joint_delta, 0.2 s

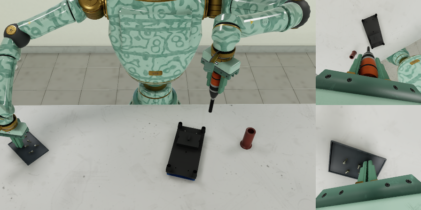R joints 57 71 -77 72 106 -73 30, 423 -554 775, 0 0 -100, -17 -99 0, 3. L joints 119 44 -95 109 146 -116 55, 445 191 1113, 0 -1 -100, -75 -66 0, 37. Torso joints 323. Base. Camera 1160 -12 1772, -69 2 -72, 1 100 1

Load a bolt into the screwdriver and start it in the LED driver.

R516521505539504471535497 L500467500495497514519463
